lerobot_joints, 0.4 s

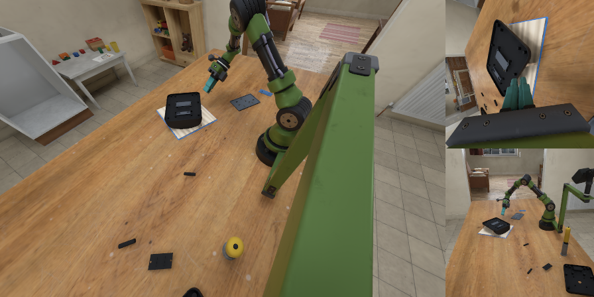R joints 7 41 -39 101 -81 -99 -37, 421 -119 103, 31 64 -70, -2 -73 -68, 6. Camera 16 436 537, 29 -51 -81, -87 -49 0
{"j1.pos": 7.5, "j2.pos": 40.9, "j3.pos": -38.5, "j4.pos": 100.6, "j5.pos": -81.4, "j6.pos": -98.7, "j7.pos": -37.4, "grip.pos": 6}

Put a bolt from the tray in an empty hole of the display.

{"j1.pos": 9.4, "j2.pos": 43.3, "j3.pos": -33.3, "j4.pos": 96.6, "j5.pos": -77.4, "j6.pos": -102.9, "j7.pos": -49.2, "grip.pos": 0}
